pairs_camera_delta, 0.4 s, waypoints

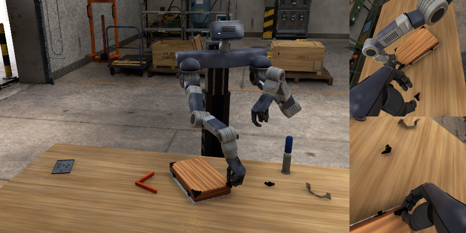R 261 300 1664, -33 80 50, 82 51 -26, 6, tips 16 38 123, 23 59 125, 6 59 124, -11 43 56, -22 42 51. L 425 26 1738, 29 85 43, 86 -43 28, 29, tips 15 -25 124, 24 -68 126, 7 -69 125, -10 -40 66, -21 -39 60. Base. Camera 946, -1 -93 -35

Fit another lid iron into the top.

R: position x=-6 y=+5 z=+4 rotation rx=-0.1 ry=+0.0 rz=-0.2 grip=-6 thumb thumb_x=+0 thumb_y=+3 thumb_z=-1 index index_x=-1 index_y=-2 index_z=-1 middle middle_x=+0 middle_y=-2 middle_z=-1 ring ring_x=+0 ring_y=+0 ring_z=+0 little little_x=+1 little_y=-1 little_z=+1 | L: position x=-1 y=+1 z=+0 rotation rx=+0.1 ry=-0.3 rz=+0.2 grip=+1 thumb thumb_x=+0 thumb_y=+0 thumb_z=+0 middle middle_x=+0 middle_y=+0 middle_z=+0 little little_x=+0 little_y=+0 little_z=+0 | base forward=+0 left=+0 turn_left=+0.0
